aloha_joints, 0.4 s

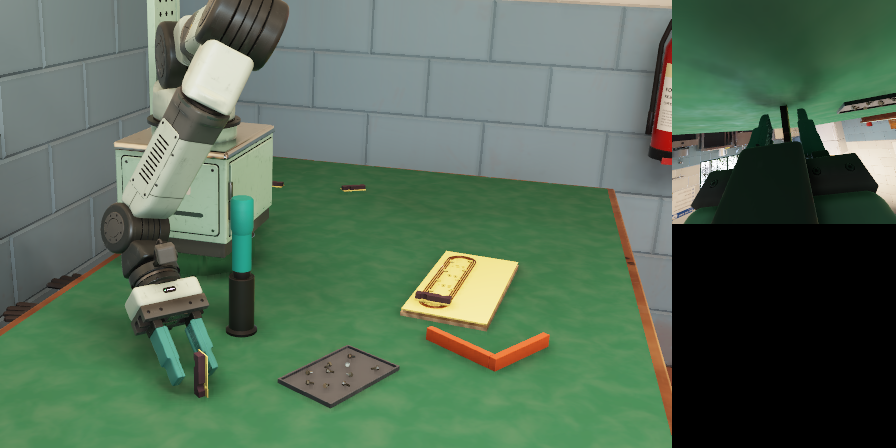R joints 54 71 -28 124 144 74 17, 180 -471 29, 58 -48 -65, 62 78 -2, 38. Camera 577 -1385 552, -21 93 -31, 97 24 4
[0.941, 1.247, -0.494, 2.157, 2.508, 1.284, 0.300, 0.40]

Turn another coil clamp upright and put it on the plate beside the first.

[0.997, 1.280, -0.574, 2.019, 2.183, 1.343, 0.281, 0.40]
